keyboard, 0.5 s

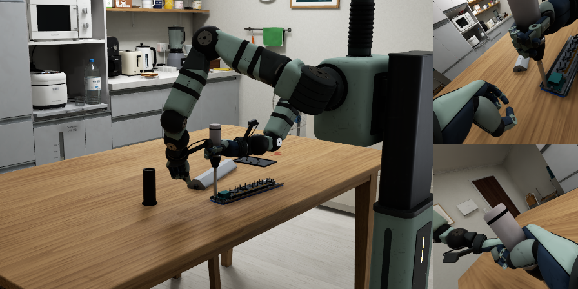R -17 395 1618, -36 2 -93, -93 -2 36, 0, tips 13 41 100, 18 43 103, 4 30 98, -9 37 99. L -86 486 1585, 29 95 13, 42 0 -91, 2, tips 15 -28 91, 16 -50 92, 6 -36 62, -9 -34 55. Base. Camera 1326, 0 23 97, 100 -1 0

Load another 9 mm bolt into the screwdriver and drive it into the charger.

R> r4
